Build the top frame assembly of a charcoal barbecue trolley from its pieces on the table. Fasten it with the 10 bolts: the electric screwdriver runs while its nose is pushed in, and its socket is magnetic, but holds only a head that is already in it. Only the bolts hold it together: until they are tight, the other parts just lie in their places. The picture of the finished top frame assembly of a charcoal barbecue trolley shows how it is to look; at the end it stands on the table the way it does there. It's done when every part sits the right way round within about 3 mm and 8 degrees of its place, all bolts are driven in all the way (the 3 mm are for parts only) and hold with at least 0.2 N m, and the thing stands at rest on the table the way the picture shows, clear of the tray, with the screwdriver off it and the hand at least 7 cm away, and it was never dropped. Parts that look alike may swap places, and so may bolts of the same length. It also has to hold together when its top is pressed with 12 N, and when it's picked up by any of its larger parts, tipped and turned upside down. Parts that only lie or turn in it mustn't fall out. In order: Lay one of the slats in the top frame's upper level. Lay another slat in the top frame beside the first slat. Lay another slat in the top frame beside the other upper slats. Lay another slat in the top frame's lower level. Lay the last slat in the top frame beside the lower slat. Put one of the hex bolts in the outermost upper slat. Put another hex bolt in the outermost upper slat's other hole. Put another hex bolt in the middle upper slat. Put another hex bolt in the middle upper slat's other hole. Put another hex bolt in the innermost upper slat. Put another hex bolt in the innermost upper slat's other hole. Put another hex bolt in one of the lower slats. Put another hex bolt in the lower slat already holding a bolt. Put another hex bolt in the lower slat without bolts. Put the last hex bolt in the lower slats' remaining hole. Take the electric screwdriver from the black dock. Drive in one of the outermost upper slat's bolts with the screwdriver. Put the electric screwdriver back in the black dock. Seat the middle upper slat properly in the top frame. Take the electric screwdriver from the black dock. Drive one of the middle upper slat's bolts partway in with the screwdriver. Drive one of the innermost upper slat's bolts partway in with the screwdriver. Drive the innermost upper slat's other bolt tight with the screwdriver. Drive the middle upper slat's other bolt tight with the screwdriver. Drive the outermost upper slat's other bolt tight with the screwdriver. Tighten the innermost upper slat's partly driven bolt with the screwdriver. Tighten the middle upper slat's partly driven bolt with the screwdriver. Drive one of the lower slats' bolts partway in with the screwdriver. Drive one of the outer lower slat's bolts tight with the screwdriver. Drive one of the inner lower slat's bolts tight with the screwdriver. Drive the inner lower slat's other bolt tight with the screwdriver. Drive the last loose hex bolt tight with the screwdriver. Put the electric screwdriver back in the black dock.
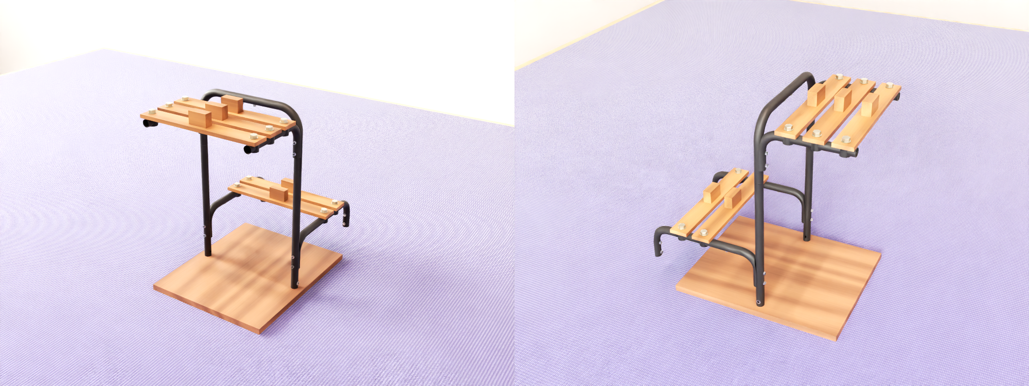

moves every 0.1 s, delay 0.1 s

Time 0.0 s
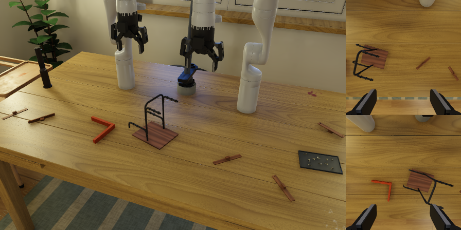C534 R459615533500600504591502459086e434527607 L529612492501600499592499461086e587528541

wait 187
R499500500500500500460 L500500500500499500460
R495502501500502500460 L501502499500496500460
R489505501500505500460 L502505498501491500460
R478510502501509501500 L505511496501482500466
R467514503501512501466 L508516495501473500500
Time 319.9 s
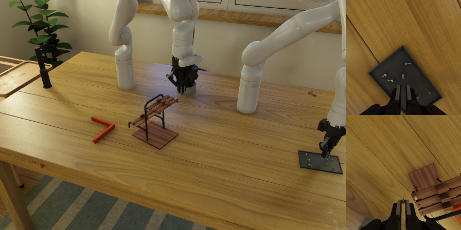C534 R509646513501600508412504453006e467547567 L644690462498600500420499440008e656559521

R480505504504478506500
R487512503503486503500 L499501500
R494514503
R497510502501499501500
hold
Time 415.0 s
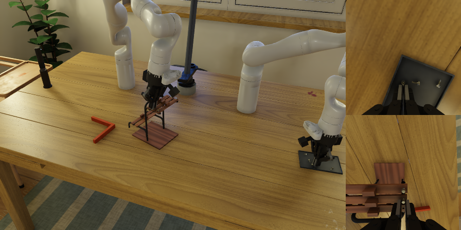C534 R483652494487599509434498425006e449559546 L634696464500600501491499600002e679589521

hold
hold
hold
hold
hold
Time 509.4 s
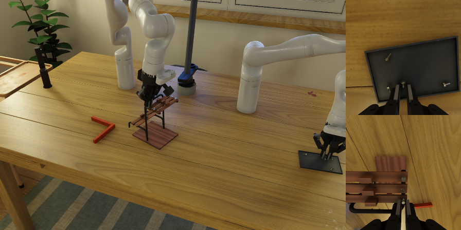C534 R478652498488598513434502425006e450556550 L646696471499600501410499543011e689603537

hold
hold
hold
hold
hold
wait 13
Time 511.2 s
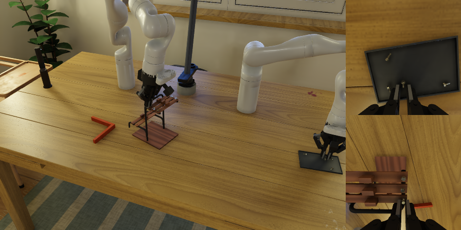C534 R478652498488598513434502425006e450556550 L646696471499600501410499543011e689603537

hold
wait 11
R500501500500500500515 L500501500500500500494
R500501500500500500508 L500501500500500500494
L500501500500500500492
L500498500
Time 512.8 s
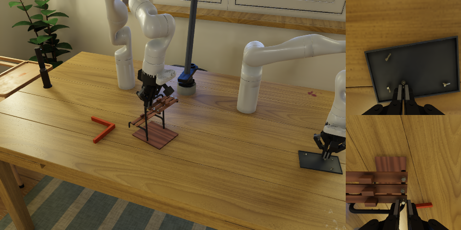C534 R478652498488598513434502425012e450556550 L646696471499600501410499544002e689603537

hold
L501501500
hold
hold
hold
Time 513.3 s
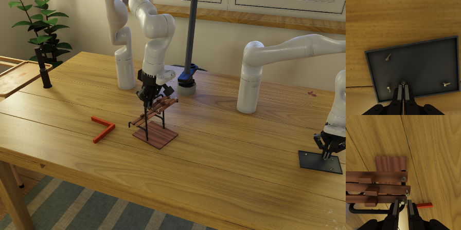C534 R478652498488598513434502425014e450556550 L646696471499600501410499544002e689603537

hold
hold
hold
hold
hold
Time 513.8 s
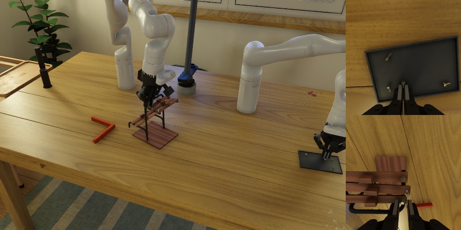C534 R478652498488598513434502425014e450556550 L646696471499600501410499543002e689603537

hold
hold
hold
hold
hold
